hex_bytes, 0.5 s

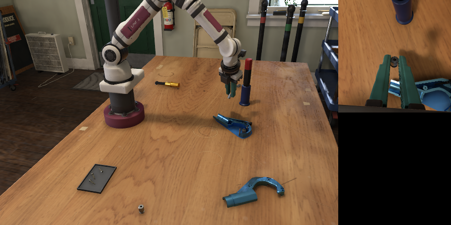R 228 481 992, 15 89 42, 69 21 -69, 13. Camera 581, -2 49 87, 100 5 0

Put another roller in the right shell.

58AC1869B61DC10838FEF
